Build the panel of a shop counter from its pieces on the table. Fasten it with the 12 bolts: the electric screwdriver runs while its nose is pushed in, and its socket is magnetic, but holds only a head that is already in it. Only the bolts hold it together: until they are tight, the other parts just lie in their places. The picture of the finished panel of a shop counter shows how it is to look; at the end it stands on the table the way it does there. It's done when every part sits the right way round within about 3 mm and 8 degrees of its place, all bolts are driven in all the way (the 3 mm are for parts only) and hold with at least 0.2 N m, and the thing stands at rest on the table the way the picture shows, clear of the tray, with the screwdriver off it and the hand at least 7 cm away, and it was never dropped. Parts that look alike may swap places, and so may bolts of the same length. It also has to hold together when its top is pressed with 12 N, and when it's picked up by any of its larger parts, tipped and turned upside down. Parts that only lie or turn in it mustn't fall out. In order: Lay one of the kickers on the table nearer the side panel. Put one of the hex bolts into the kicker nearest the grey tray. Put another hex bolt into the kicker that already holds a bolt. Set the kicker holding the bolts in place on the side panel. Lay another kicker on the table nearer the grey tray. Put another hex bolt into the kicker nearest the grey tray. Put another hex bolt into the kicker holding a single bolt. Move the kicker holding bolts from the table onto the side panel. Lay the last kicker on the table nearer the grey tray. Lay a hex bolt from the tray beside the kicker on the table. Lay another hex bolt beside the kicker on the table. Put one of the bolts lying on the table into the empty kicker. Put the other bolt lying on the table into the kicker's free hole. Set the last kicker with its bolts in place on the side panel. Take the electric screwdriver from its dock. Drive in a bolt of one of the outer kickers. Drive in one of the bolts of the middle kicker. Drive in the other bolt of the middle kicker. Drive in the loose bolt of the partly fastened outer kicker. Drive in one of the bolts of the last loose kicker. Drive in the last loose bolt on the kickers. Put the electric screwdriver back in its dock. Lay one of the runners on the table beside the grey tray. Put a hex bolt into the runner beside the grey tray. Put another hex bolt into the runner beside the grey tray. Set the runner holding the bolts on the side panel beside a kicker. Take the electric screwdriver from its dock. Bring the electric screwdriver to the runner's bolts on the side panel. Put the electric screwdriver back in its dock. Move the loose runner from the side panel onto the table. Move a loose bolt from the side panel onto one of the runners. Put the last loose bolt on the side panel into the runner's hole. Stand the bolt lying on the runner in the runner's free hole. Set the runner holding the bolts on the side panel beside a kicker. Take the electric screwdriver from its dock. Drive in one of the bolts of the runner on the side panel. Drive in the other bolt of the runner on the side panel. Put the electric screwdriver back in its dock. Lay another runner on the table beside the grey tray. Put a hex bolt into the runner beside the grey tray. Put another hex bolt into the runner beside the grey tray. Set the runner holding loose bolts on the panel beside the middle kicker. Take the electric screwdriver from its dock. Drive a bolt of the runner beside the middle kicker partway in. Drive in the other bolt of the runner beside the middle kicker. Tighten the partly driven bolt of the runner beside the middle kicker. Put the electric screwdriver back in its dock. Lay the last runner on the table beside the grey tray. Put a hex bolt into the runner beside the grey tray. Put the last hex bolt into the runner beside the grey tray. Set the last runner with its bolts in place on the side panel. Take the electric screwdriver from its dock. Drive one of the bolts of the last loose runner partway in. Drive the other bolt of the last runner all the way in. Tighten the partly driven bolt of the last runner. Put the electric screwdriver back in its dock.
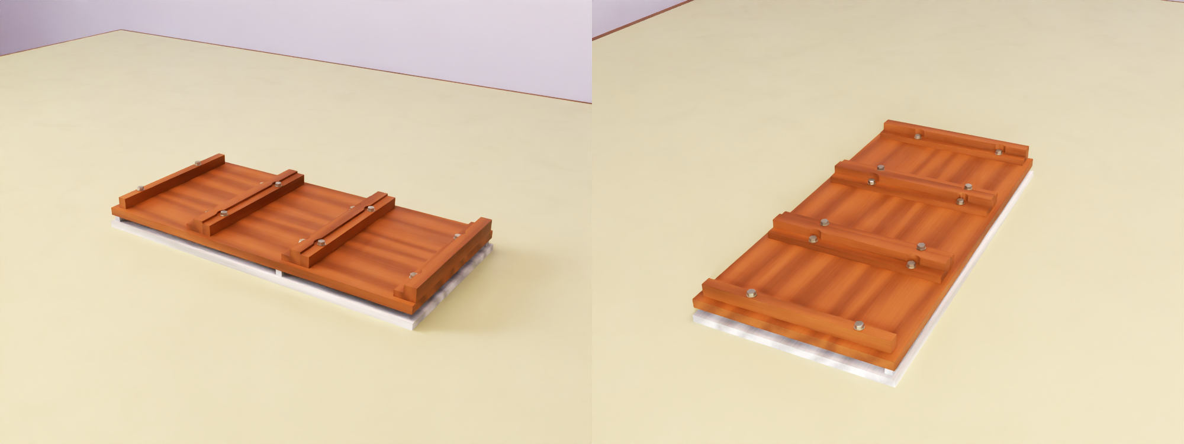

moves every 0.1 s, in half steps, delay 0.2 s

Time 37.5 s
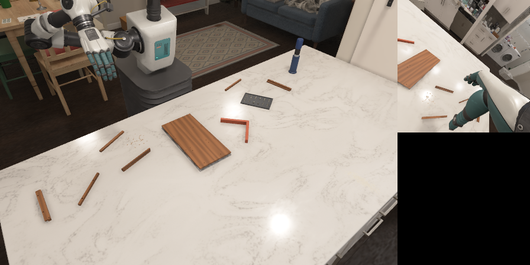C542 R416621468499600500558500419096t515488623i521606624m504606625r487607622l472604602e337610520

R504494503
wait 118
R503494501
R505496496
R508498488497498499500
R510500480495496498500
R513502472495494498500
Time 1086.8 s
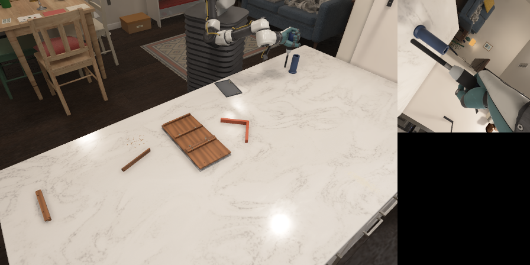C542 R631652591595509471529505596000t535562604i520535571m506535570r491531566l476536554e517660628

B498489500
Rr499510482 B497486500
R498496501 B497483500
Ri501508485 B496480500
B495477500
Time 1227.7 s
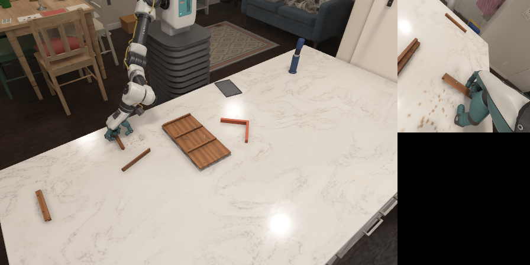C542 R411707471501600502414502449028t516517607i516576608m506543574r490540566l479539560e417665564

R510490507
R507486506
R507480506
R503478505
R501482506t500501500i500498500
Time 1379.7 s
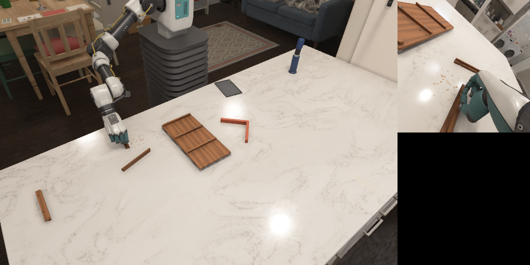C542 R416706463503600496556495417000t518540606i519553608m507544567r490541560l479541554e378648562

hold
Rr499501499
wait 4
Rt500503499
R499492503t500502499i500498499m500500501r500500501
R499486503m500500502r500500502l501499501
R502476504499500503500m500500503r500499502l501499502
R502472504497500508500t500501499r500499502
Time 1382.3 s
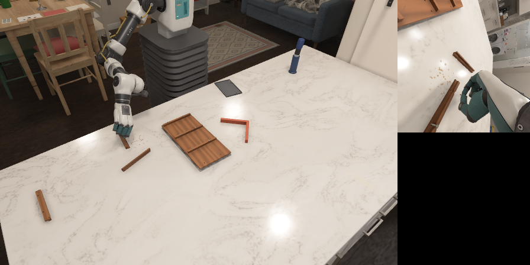C542 R414698465456588482549507413000t517540607i519553608m507543572r490540564l478540558e386659565

hold
hold
hold
hold
hold
Ri500499499
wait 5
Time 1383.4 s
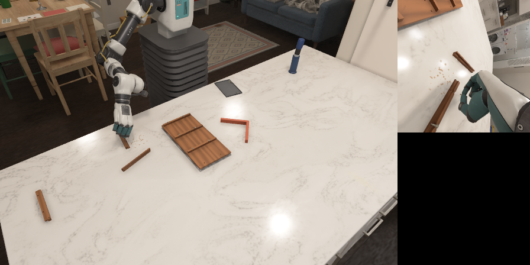C542 R414698465456588482549507413000t517540607i519553608m507543572r490540564l478540558e386659565

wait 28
Rt500501499
hold
hold
hold
hold
hold
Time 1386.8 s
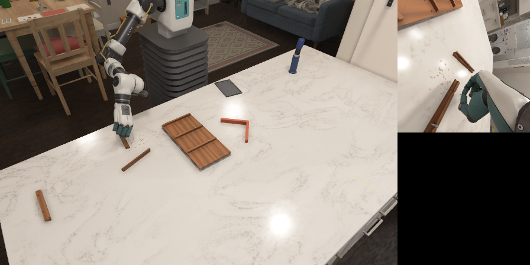C542 R414698465456588482549507413000t517540606i519553608m507543572r490540564l478540558e386659565

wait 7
R502496504498500501500
R504498503495500504500
R505502502493500510500
R505506502491498518500
R507510501487498524500
R508514503483498530500
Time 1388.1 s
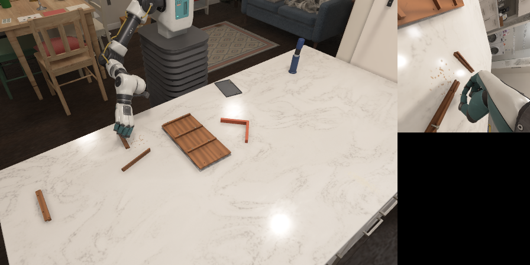C542 R414698464451584479549506413000t517540606i519553608m507543572r490540564l478540558e389663566

R508514503480498533500
R510516502479498536500
R510516502479498536500
R510516502482498533500
R505512502484498527500
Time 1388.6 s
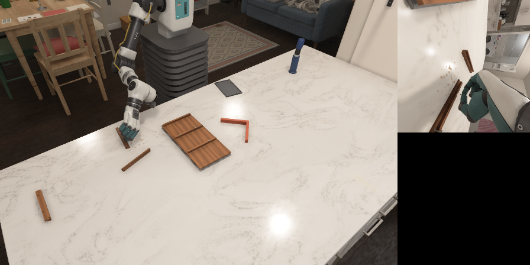C542 R416702464431564466548506413000t517540606i519553608m507543572r490540564l478540558e403675572

R504508500490498520500
R503506501492498512500
hold
hold
hold
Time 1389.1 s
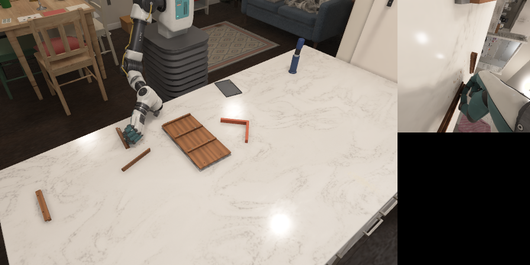C542 R416704463423549460549506413000t517540606i519553608m507543572r490540564l478540558e408678575

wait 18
R500498504
R500500504
hold
R502500504
R501498502
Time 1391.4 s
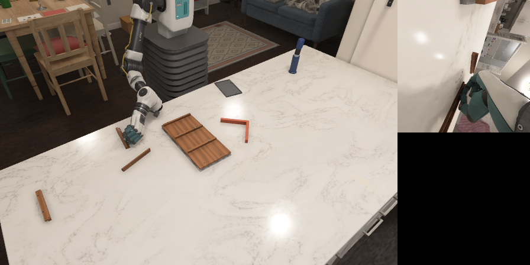C542 R416705464423550460549506413000t517540606i519553608m507543572r490540564l478540558e408678575

R498498501
R497498499
R497498499
hold
R502496504
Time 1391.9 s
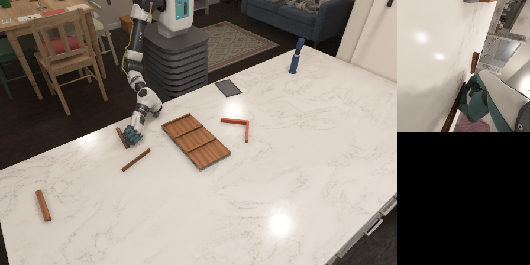C542 R416706463423550460549506413000t517540606i519553608m507543572r490540564l478540558e408678575

R504496505
hold
R501496502
hold
hold
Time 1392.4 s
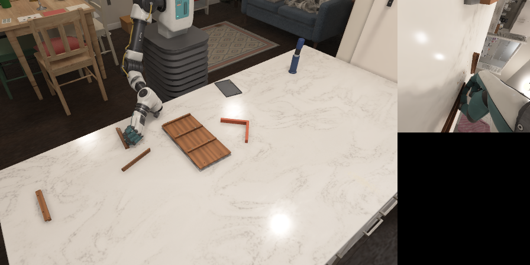C542 R416706463423550460549506413000t517540606i519553608m507543572r490540564l478540558e408679575

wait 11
Rt500499500i500501500
Rt500497500i500503500
Rt500494500i499505500
Rt500496500i499505500m500500501r500500501l500500501
Rr500500502
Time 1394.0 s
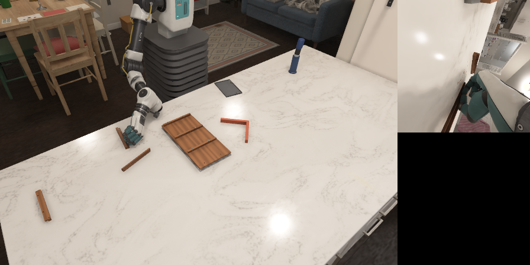C542 R416706463423550460549506413000t517539606i519555608m507543572r490540564l478540558e408679575

Rt500499500m500500502
Rl501500501
R502494504m499500501
R504492505
R507484506
R510476507t500495500i499505499l500499500
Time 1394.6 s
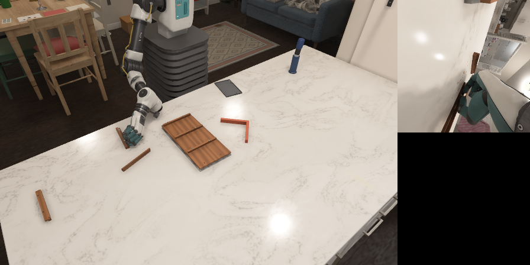C542 R416705463423550460549506413001t517535606i518559608m506543574r490540566l479540559e408679575

R509468509499502498500t500492501i499507500
R508466512497508495500
R504472514497514488500t500497500
R500480513495522485500
R496488515493526481500
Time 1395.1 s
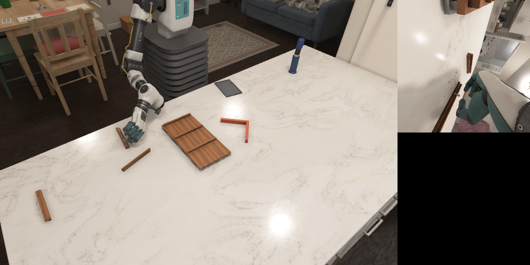C542 R418700465423551462546504411012t517528607i517566608m506543574r490540566l479539559e408678575

R494492516492530477500
R492496517491532476500
R492496517491534476500
R493496519491534476500
R493494519492532477500
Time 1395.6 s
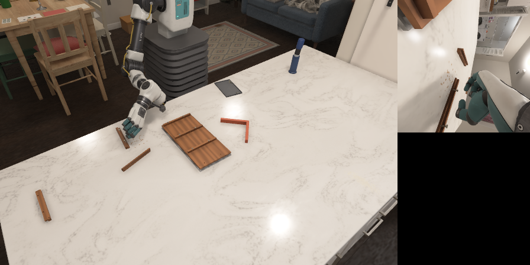C542 R417699469426563477523492403012t517528606i517566608m506543574r490540566l479539559e410678574

R491496519492532477500
R491496519491532476500
R491496518491532476500
R491496518493532475500
R491496518494532477500
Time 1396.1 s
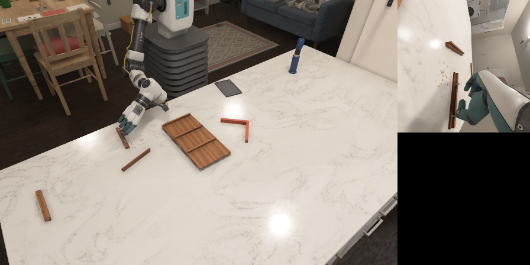C542 R415700474436577491493482402012t517528606i517566608m506543574r490540566l479539559e410678573

R491494519492532477500
R491494519492532477500
R491494519491532476500
R491496519493534475500
R492496521493534475500
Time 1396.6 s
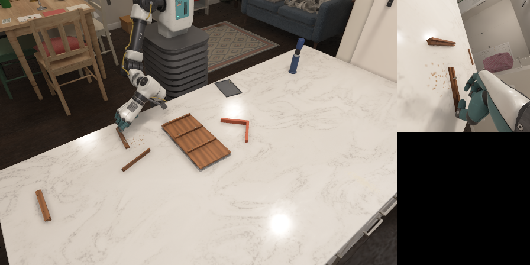C542 R413700478452588500464481409012t517528606i517566608m506543574r490540566l479539559e408676571

R492496521492532477500
R490498522492532477500
R490498520491532476500
R490498520493532475500
R490498520493532475500
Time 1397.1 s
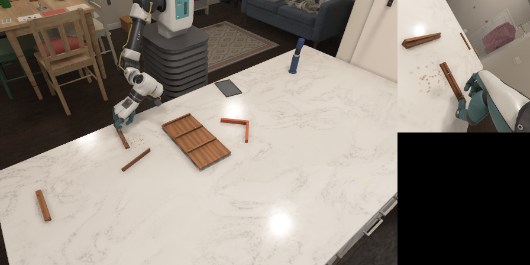C542 R412701483473596504436485424012t517528606i517566608m506543574r490540566l479539559e403674570

R490496520494532477500
R491496519493530479500
R493496519493526481500
R495498513495518485500
R495496509498512490500
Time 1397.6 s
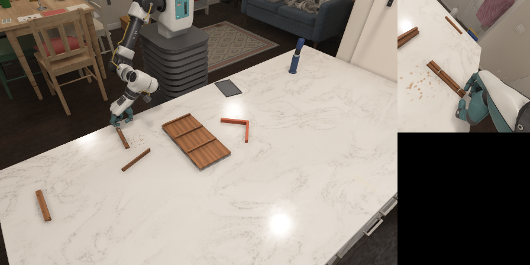C542 R410701487494600502417496445012t517528606i517566608m506543574r490540566l479539559e394669570

hold
R499496503499502498500
R501498502
hold
hold
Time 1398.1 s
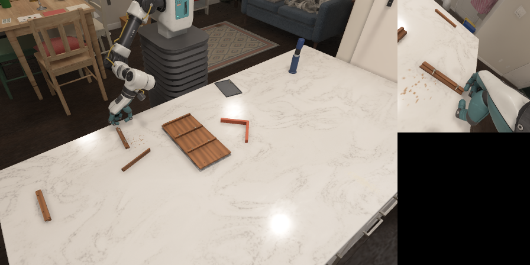C542 R410701489500600500413500451012t517528606i517566608m506543574r490540566l479539559e391667570

R501496502
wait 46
R502496499t500501500i500499500
R502496490t500503499i500496498m500500498r500500499l500501499
R505496478499502503500i501496498m500500497r500500497l501500498
R507500459497504504500t500503499m500500497l501500497
R510504445498504505500m500500497r500500497l500500497
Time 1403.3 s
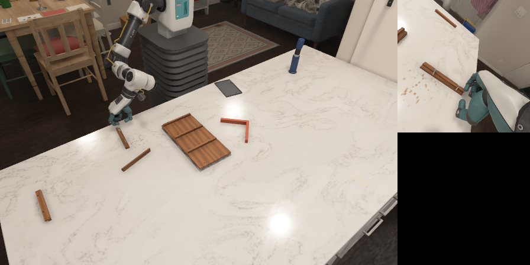C542 R410701487500600500413500451009t517529606i518564607m506543573r490540565l479539559e393668569

R508508437498504505500i500499500m500500497r500500497l500500498
R507512439496504506500t501501500i500499500m500500497l500501498
R503514454t501501500i500498500r500501498
R500514471496502502500t500499501i500501501m500500501r500501501l500500501
R496512486m500500506r500500502l501498503
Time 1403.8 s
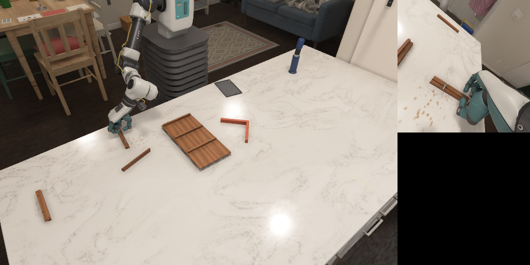C542 R412704473496600499411496455005t518532605i518562606m506543568r490540561l479540555e411670561

R498510496
R499506503m500500502r500500502l500499502
Rm500501502r500500502
Rr500500502l500500501
Rt500502500i500498500r500500503l500501502
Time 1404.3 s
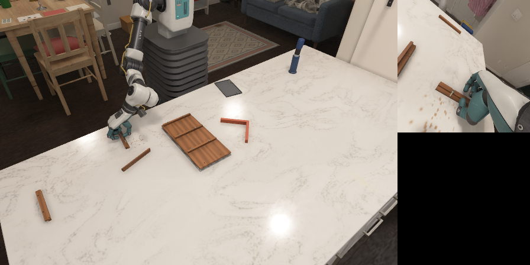C542 R411707470496600498411495455007t518531606i518563607m506543573r490540563l479538558e412670561

Rt500505500i500496500r500500502
hold
Ri500496500
Ri500496500
Rt500501500i501496500
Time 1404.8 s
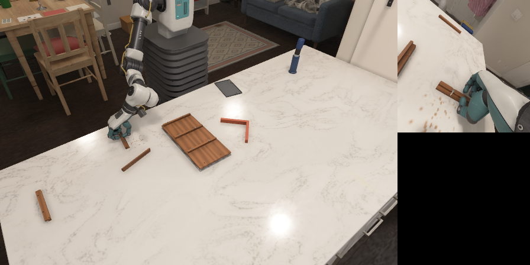C542 R411707470496600498411495455001t518535606i518559607m506544574r490540566l479539560e412670561

Rt500497500i500498500
Rt500500499i500499499m500500499r500500499l500500499
Ri500498498m500500497r500500497l501500497
Rt500503499i500497499
Rm500500497r500500497l501500497
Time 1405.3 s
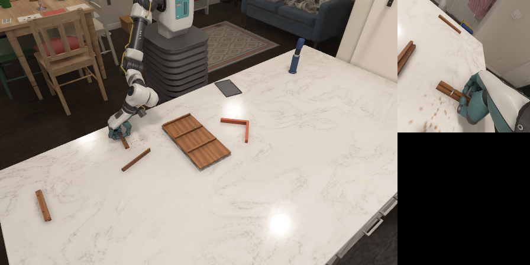C542 R411707470496600498411495455000t518535606i519556607m506544574r490540566l478539559e412670561

Rm500500497r500500497l500500498
Rt500504499m500500497l500501498
Rm500500497r500501498
Rm500500497r500501498l500501499
R501498502l500501499
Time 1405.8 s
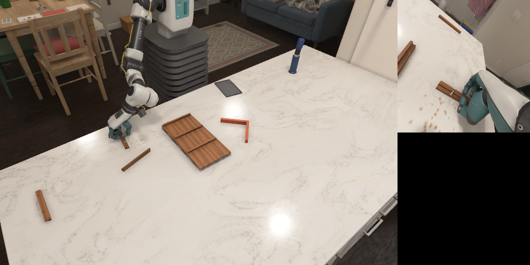C542 R411707470496600498411495455000t517535607i519556608m506544568r490540561l479540555e412670561

Ri501497498
hold
hold
hold
hold
